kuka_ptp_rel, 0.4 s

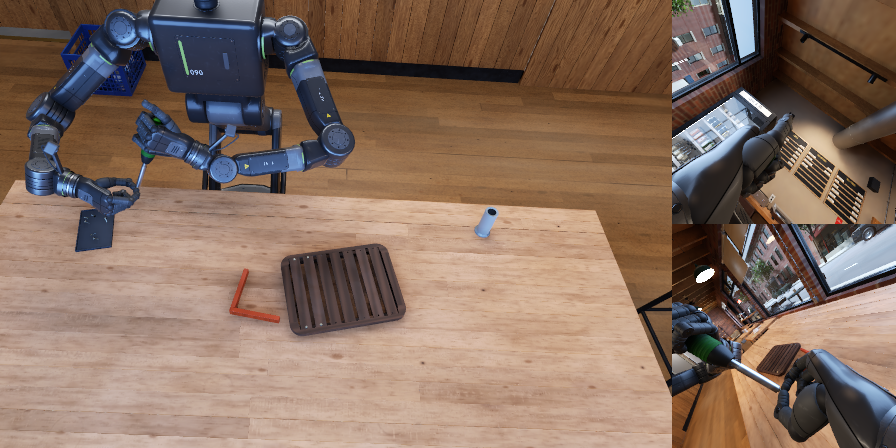R joints 39 46 -33 91 124 -64 10, 446 -127 985, -51 81 -28, 85 53 -2, 0, tips 19 41 106, 19 54 107, 6 45 63, -10 43 56, -22 41 51. L joints 64 27 -73 100 27 37 121, 369 -93 1175, -64 -71 30, -73 43 -54, 0, tips 65 -95 79, 21 -37 72, 5 -33 69, -11 -28 63, -28 -40 73. Torso joints 282. Base. Camera 1212 330 1881, -61 3 -79, -2 100 6

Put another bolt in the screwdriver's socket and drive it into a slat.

R: PTP_REL {A1 4.34, A2 -2.12, A3 -2.23, A4 -4.86, A5 0.67, A6 -7.08, A7 0.51}
